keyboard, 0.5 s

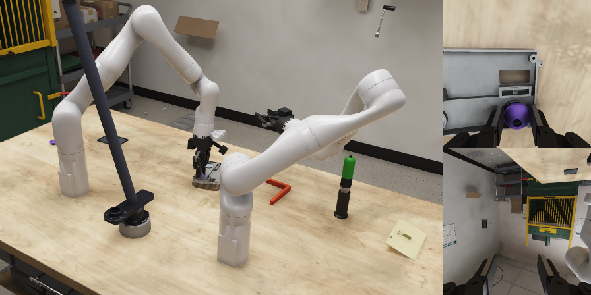R 174 646 1564, -55 0 84, -84 0 -55, 52. L -57 866 1527, -6 99 -14, -32 -15 -94, 34. Camera 917, 1 45 89, 100 -2 0

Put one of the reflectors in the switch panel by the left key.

L> d1 f4 w3 x9
